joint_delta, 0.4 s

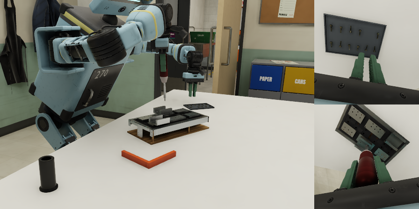R joints 124 32 -68 113 -76 100 65, 426 -84 274, 0 18 -98, 33 -93 -17, 34. L joints 105 76 -84 118 -94 83 -9, 423 375 69, 0 -5 -100, -78 -63 4, 12. Torso joints 364. Base. Camera 851 -1163 422, -37 89 -25, 92 39 2

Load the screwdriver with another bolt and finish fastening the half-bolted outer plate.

R513593439634516512532467 L482489448502436466556500 T506 B500500500
